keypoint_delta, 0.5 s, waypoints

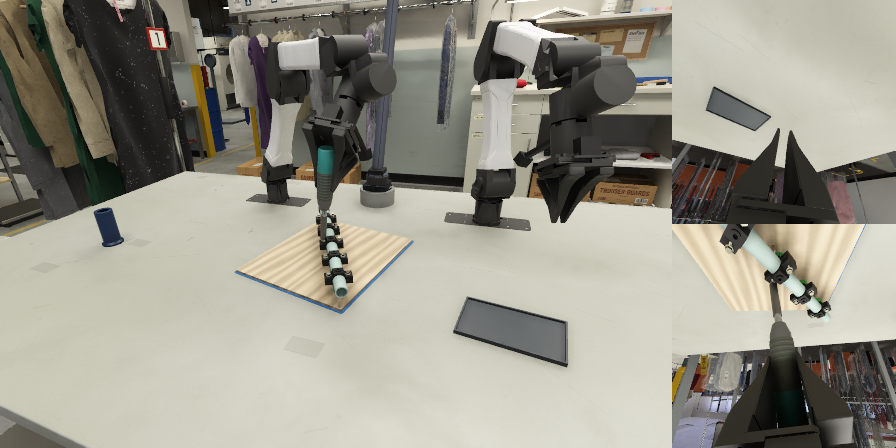R -28 208 653, -40 74 -54, 88 14 -45, 31. L 366 253 564, -2 91 -42, 100 0 -5, 12. Camera 381, -2 41 91, 100 4 0

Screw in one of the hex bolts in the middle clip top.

R494501511513500486496493494 L501500500502500499493500500
